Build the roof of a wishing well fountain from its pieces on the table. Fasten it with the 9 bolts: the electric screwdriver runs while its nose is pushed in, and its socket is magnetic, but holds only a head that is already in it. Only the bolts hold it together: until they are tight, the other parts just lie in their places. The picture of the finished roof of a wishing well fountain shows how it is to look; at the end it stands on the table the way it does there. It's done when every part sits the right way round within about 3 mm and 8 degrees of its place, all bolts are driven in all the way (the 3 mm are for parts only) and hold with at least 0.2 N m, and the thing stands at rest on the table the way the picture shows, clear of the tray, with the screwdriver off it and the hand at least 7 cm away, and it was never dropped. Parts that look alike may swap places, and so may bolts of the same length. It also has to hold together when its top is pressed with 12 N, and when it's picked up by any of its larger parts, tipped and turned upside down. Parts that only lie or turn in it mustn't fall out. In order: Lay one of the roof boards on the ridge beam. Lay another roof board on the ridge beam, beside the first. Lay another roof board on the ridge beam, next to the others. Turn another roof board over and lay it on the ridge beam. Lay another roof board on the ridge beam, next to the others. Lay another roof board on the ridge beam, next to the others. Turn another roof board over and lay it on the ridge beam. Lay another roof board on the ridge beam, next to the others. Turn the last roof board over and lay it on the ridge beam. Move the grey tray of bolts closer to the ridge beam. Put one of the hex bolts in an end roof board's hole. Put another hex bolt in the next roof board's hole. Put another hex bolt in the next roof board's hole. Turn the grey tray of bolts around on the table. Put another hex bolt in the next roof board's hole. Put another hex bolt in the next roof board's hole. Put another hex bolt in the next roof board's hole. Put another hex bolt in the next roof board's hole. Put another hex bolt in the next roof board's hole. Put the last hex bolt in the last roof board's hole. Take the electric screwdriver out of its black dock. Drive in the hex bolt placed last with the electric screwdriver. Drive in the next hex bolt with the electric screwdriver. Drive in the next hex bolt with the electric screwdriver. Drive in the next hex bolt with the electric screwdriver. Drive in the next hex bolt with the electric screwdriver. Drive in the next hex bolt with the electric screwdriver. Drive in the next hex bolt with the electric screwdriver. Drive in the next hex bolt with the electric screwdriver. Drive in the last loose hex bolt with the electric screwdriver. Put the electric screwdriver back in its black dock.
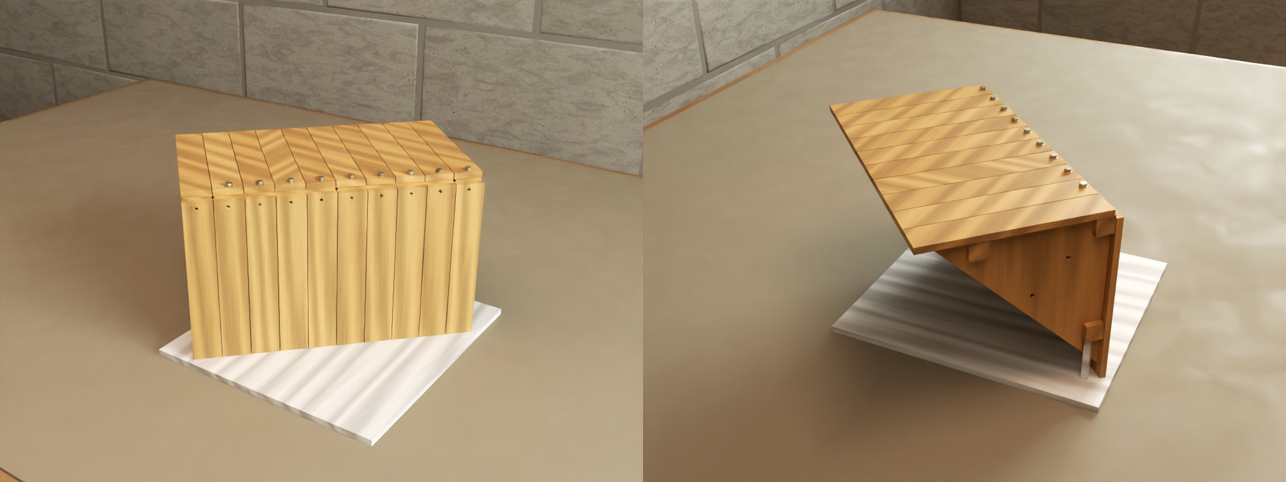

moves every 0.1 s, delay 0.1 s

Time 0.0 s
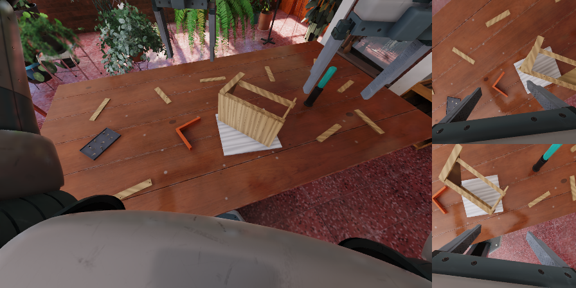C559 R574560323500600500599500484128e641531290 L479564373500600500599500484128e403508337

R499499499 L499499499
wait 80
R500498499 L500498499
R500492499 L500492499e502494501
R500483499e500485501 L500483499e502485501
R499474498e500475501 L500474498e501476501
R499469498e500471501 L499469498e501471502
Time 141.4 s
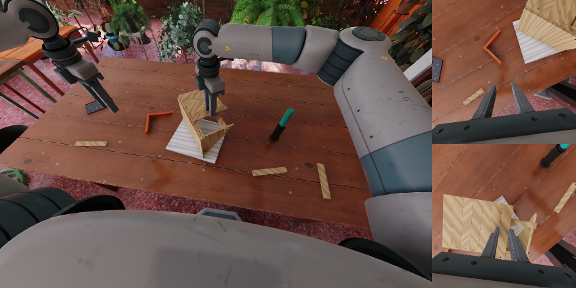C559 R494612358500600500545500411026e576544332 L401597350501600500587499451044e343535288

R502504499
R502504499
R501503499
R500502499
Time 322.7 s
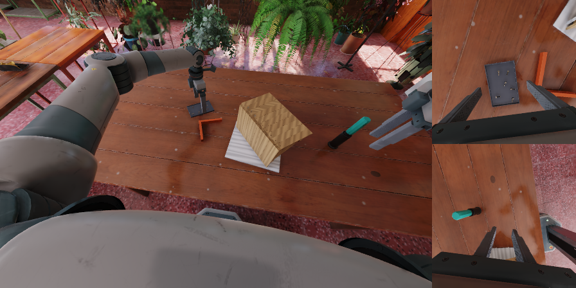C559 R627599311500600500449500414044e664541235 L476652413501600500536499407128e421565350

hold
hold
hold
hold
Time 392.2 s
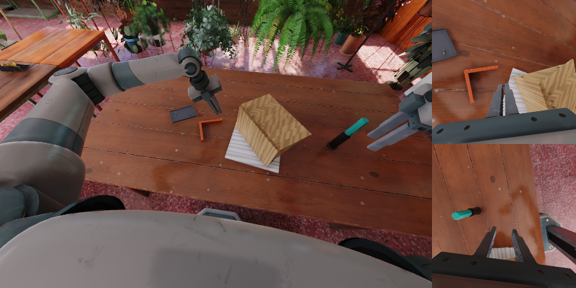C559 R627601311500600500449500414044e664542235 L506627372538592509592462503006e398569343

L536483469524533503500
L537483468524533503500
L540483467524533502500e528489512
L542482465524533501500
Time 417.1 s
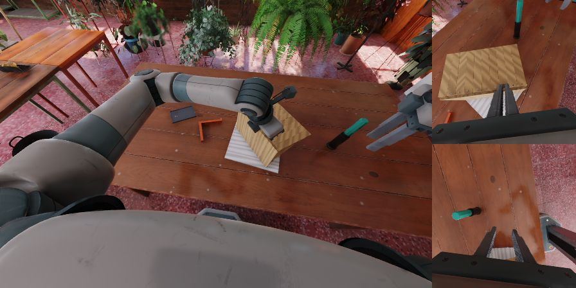C559 R627601311500600500449500414044e664542236 L552615331546586523545500411006e446576349

L499502500
L499502500
L499502499
hold
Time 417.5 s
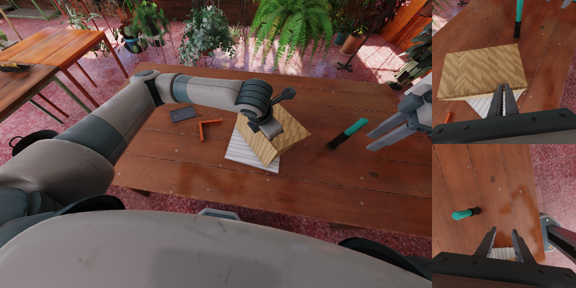C559 R627601311500600500449500414044e664542236 L552616331546586522545500411006e445576349

L499501499
L499501499
L499501499
L498501499
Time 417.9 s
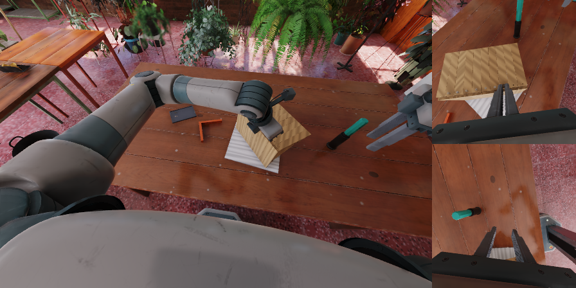C559 R627601311500600500449500414044e664542236 L552617331546586523545500411006e445577349

L498501499
L499501499
L499502499
L499502499
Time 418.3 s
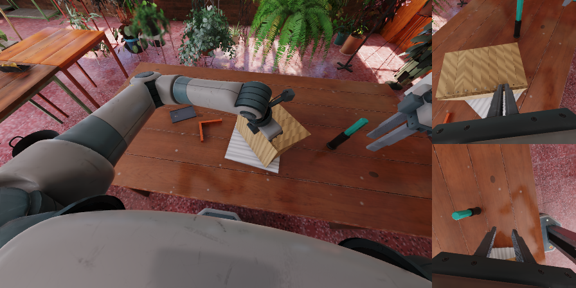C559 R627601311500600500449500414044e664542236 L552617331546586523545500411006e445577349

L499499499
hold
hold
hold
hold
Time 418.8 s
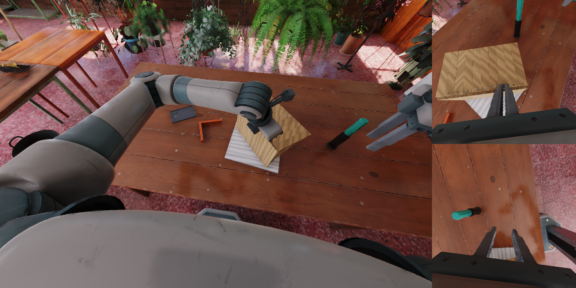C559 R627601311500600500449500414044e664542236 L552617331546586523545500411006e445577349

hold
hold
hold
L499498499
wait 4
L499500499
hold
L499501499
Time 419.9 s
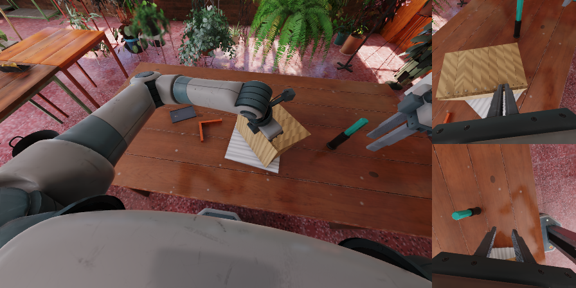C559 R627601311500600500449500414044e664542236 L552617331546586523545500411006e445577349

hold
L499501499
hold
L499501499
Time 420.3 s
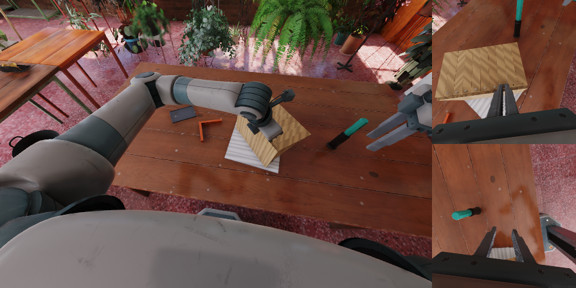C559 R627601311500600500449500414044e664542236 L552618331546586523545500411006e445577349

L499502499
hold
hold
hold
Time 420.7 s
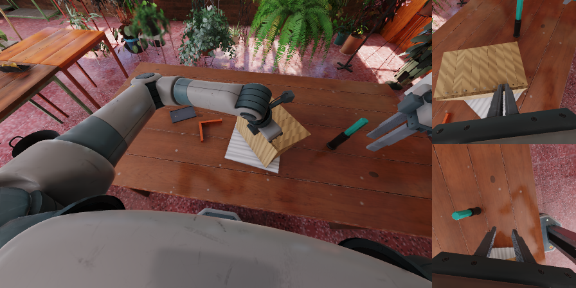C559 R627601311500600500449500414044e664542236 L552619331546586523545500411006e445578349

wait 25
L498499499500501500515
L498499499500501500506
hold
L499499499
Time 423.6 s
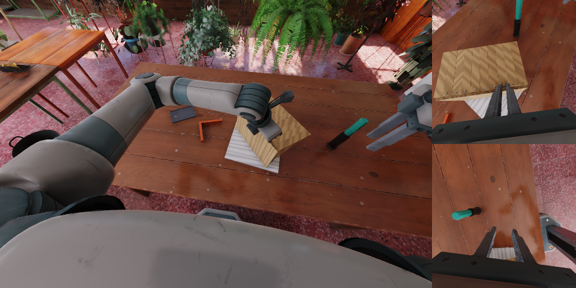C559 R627601311500600500449500414044e664542236 L552619331546586522544500410012e445578349

hold
L499497499
L498494498
L496491498
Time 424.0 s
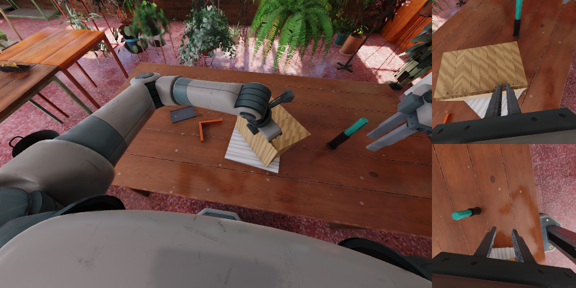C559 R627601311500600500449500414044e664542236 L552618331546586522544500410012e445577349

L490490500499499500500
L482493505498497500500
L470498512494494501500
L459504519489490502500
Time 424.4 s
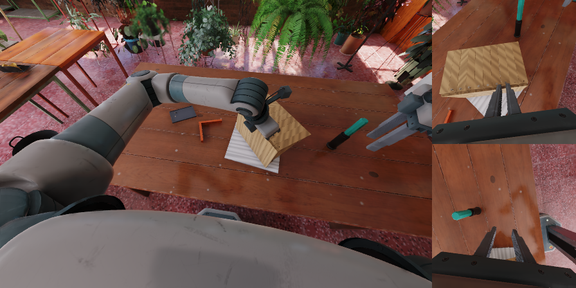C559 R627601311500600500449500414044e663542236 L547616333545587521547497412012e440576350

L449509524484485503512
L443512528480481504500
L441515529476477504500
L442516529474474503500
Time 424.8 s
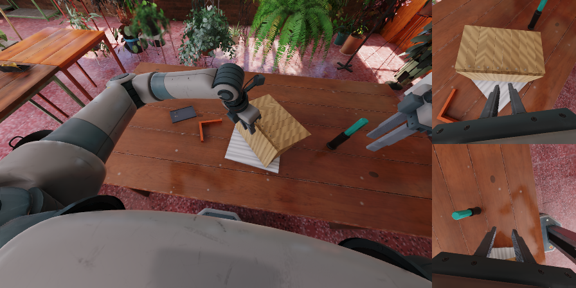C559 R627601311500600500449500414044e664542235 L529620342538592510564482425024e422579347

L444516528472471503500
L445515527472469502500e455507485
L447514526472468502500
L450513525472467501500
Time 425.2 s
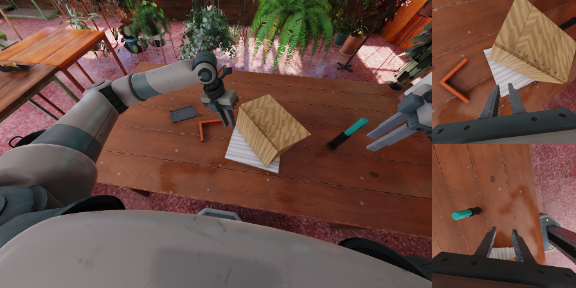C559 R627601311500600500449500414044e664542235 L511625352535593491585465462024e406582342

L453512524473467500500
L454512524474466499500
L455512524475465498500
L456512525476464498500
